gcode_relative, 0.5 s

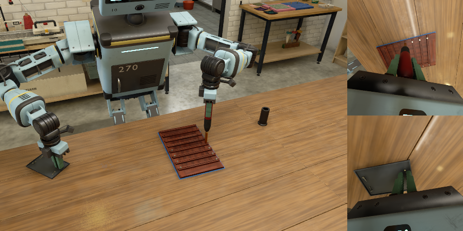R 408 -431 781, 0 0 -100, 72 69 0, 9. L 492 191 948, 0 0 -100, 87 -49 0, 30. Base. Camera 1350 -306 1604, -76 30 -57, 36 93 1

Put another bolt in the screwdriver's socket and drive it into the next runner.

T1 G91 G1 X0.1 Y-0.4 Z-4.2 A0.0 B0.0 C0.0 S9.6
T2 G91 G1 X0.2 Y0.0 Z-0.8 A0.0 B0.0 C0.0 S0.3
